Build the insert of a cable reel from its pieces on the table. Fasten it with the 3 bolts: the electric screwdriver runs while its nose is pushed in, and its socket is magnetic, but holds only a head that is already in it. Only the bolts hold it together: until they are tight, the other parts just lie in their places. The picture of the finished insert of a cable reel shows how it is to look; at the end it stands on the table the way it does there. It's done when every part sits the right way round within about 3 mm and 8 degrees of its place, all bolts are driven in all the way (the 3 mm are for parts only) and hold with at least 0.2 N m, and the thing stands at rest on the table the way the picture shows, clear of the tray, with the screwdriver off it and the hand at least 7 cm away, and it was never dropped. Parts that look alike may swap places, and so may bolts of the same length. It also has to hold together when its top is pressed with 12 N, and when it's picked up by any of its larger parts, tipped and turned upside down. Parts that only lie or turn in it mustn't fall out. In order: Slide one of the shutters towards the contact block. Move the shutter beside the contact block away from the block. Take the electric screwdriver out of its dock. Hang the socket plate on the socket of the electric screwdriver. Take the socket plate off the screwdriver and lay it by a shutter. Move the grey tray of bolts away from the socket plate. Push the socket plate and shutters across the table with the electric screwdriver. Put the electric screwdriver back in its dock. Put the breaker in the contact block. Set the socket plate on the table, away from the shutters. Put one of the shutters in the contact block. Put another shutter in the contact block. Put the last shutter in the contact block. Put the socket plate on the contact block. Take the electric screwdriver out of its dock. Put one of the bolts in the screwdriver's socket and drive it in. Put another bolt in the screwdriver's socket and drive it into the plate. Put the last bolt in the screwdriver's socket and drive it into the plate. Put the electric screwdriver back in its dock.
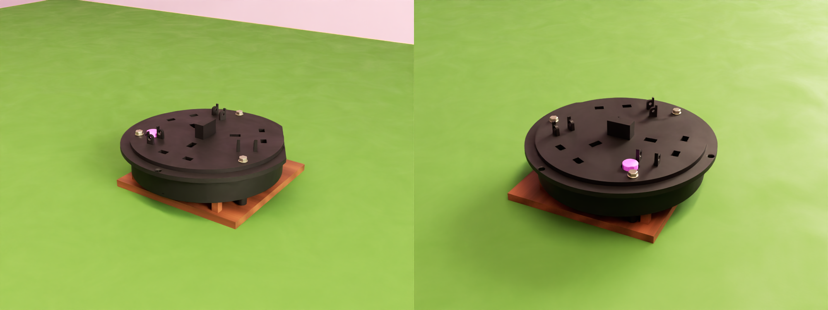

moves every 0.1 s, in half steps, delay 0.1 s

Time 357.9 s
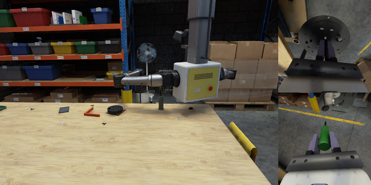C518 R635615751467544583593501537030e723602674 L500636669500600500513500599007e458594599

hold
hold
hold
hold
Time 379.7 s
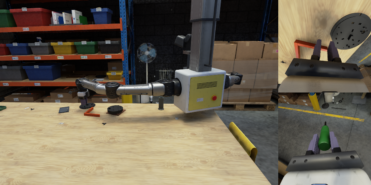C518 R636616724468544584594501535030e722605646 L382637594500600500513500599022e451595548

hold
hold
hold
hold
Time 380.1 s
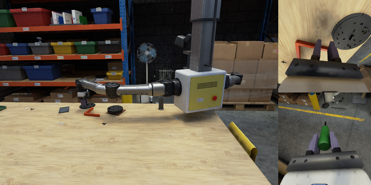C518 R636616723468544584594501535030e722605645 L382638593500600500513500599022e451595548

hold
hold
hold
hold
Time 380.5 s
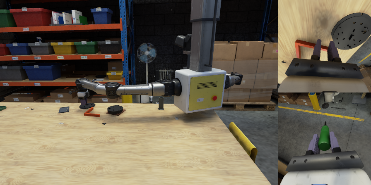C518 R636616723468544584594501535030e722605645 L383638593500600500513500599022e451595548

hold
L494500500501500504478
L484500500501502511500
L468502498504502522500
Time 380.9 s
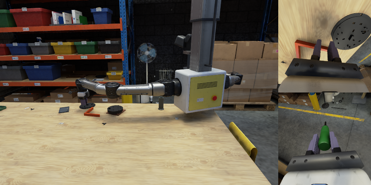C518 R636616723468544584594501535030e722605645 L382638593497600500513500599022e451595548

L451504497508504533500
L434506493509504544500
L416504490510504555500
L408502490511506561500
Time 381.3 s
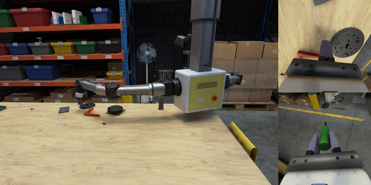C518 R636616723468544584594501535030e722605645 L370639592472596506516499599000e451596543

L405500491512506563500
L408500490513506561500
L414500489511506559500
L430502492509506550500
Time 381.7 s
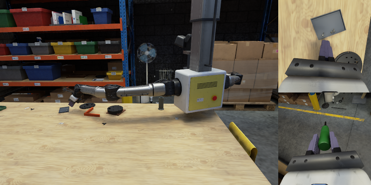C518 R636616723468544584594501535030e722605645 L350639589434574515521499598000e451599542

L446506494508504539500
L462508494505502526500
L480508499504502516500
L492506500
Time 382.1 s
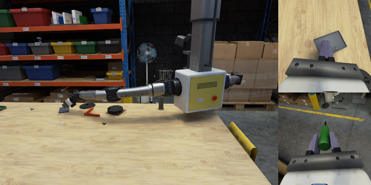C518 R636616723468544584594501535030e722605645 L340640588418554520523500597000e451603546

hold
hold
hold
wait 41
L500504500
